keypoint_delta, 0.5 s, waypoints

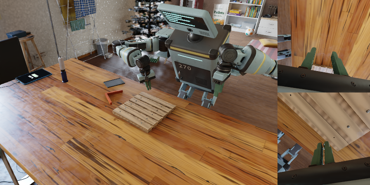R 75 737 1249, 21 97 9, -93 23 -27, 6. L 402 552 898, 0 100 1, -63 1 -78, 41. Base. Camera 818, 0 53 85, 100 -1 0

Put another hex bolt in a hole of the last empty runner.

R622503357440491572449480583 L500500500501500500500500500 B500500500
